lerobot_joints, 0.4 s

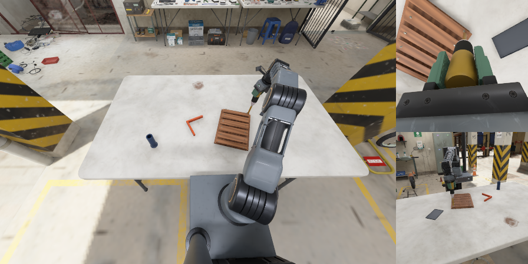R joints 24 54 54 13 63 123, 656 -226 222, 22 11 -97, 47 -88 1, 38. Torso joints 518. Base. Camera 11 164 773, 55 -2 -83, -3 -100 0
{"j1.pos": 24.1, "j2.pos": 54.3, "j3.pos": 54.0, "j4.pos": 12.8, "j5.pos": 62.6, "j6.pos": 123.2, "grip.pos": 40, "t1.pos": 518.5, "forward.pos": 0.0, "left.pos": 0.0, "turn_left.pos": 0.0}

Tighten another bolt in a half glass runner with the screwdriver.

{"j1.pos": 23.5, "j2.pos": 55.6, "j3.pos": 51.7, "j4.pos": 12.6, "j5.pos": 63.5, "j6.pos": 124.1, "grip.pos": 30, "t1.pos": 518.6, "forward.pos": 0.0, "left.pos": 0.0, "turn_left.pos": 0.0}
